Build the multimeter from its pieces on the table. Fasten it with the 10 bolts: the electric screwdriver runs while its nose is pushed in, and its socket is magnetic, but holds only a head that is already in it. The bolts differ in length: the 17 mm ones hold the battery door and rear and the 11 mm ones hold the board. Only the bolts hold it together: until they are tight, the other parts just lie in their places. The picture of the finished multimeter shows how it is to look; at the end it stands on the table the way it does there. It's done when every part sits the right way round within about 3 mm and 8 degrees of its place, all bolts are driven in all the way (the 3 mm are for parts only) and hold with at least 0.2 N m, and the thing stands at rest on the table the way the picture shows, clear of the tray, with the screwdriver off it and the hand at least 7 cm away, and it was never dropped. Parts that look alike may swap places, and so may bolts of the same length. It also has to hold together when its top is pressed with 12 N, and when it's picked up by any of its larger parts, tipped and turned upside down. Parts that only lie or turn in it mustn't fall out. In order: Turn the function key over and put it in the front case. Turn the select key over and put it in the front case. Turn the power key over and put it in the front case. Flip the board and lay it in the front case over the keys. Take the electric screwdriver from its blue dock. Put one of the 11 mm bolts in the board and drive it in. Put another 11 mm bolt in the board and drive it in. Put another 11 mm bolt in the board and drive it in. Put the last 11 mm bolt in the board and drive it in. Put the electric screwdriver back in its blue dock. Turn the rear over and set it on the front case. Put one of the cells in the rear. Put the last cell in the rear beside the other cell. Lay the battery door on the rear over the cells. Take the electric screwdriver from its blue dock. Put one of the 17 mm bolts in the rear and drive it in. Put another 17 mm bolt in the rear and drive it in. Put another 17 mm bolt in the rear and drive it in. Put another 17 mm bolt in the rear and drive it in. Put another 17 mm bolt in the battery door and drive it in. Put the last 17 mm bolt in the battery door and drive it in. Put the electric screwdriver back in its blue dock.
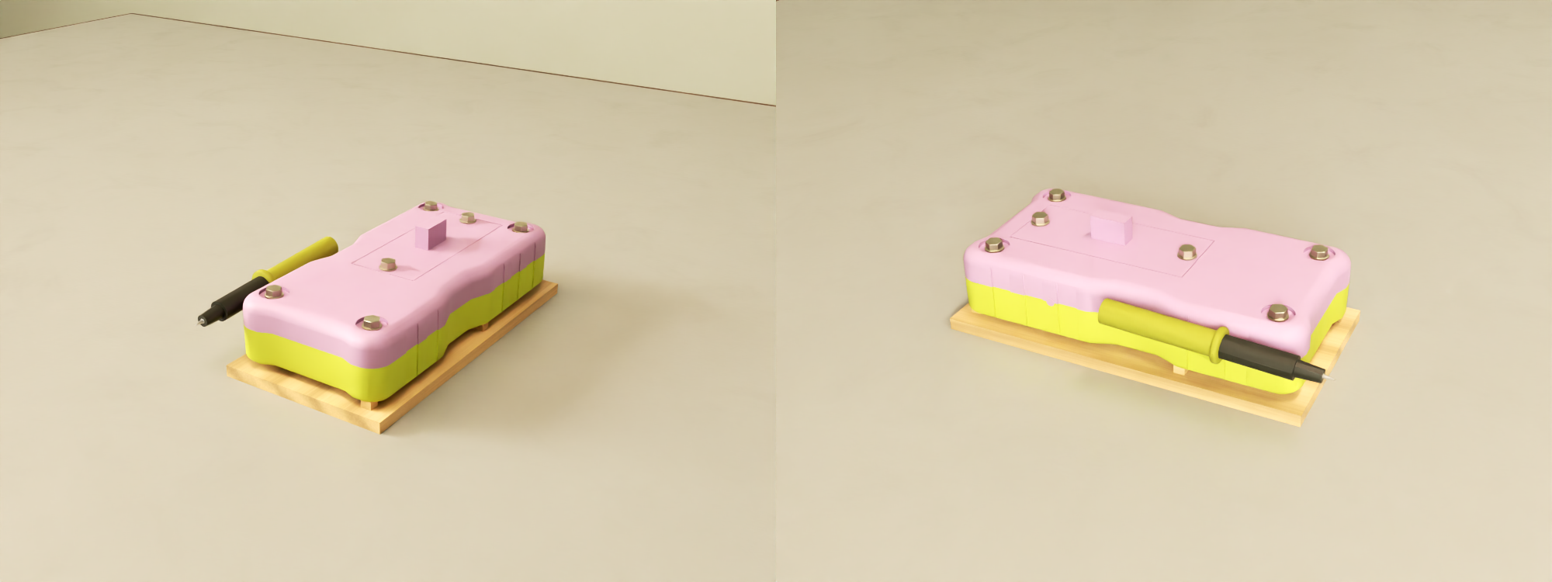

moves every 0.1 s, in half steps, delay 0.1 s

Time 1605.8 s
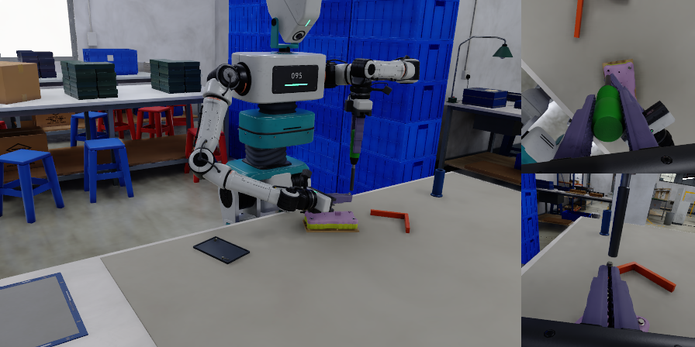C518 R579634617581516556557500418003e454605603 L577595617498600499507500400032e631532672

R504490500496500506500
R502492499
hold
R497496499501500497500
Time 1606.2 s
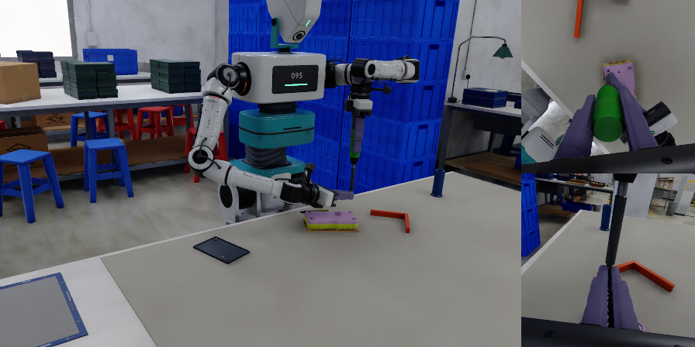C518 R580632617580521556557500418003e454602600 L577595617498600499507500400032e631532672

hold
R500498500506500493500
R503498501508500488500 L501500502500498500500
R503496501507500489500 L501500502500490500500
